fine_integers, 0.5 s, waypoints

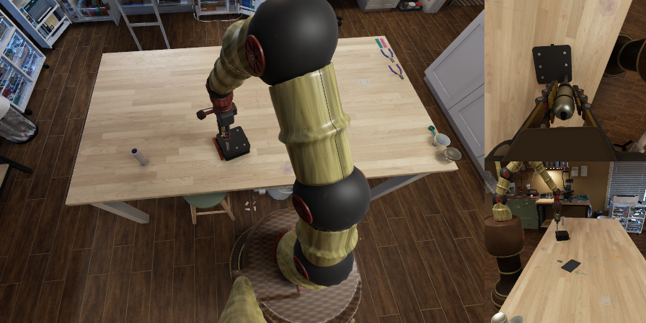R 523 210 213, -1 0 -100, -96 -29 1, 32. Base. Camera 35 189 990, 42 -4 -91, -9 -100 0
52291,21010,21318,25208,-18667,-95,3173,0,0,0

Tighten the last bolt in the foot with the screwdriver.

52084,20865,20499,25191,-18663,-137,0,0,1,-1
